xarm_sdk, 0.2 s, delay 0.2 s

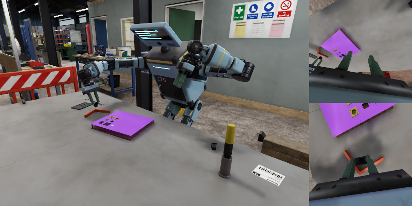R 618 -216 103, -13 31 -94, 99 10 -10, 32. L 422 359 293, 36 -22 -91, 52 86 0, 49. Base. Camera 1199 979 523, -66 -68 -32, -72 70 0
right.set_servo_cartesian([617.8, -216.5, 103.0, -173.8, -18.6, 93.9])
right.set_gripper_position(244)
left.set_servo_cartesian([422.2, 358.6, 293.4, -179.9, 24.7, 148.9])
left.set_gripper_position(380)
base.move(0.0, 0.0, 0.0)

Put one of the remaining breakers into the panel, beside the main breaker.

right.set_servo_cartesian([634.3, -120.4, 106.4, -176.0, -32.4, 99.8])
right.set_gripper_position(0)
left.set_servo_cartesian([422.2, 359.0, 293.2, -179.9, 24.7, 148.9])
base.move(-0.1, 0.1, 0.0)
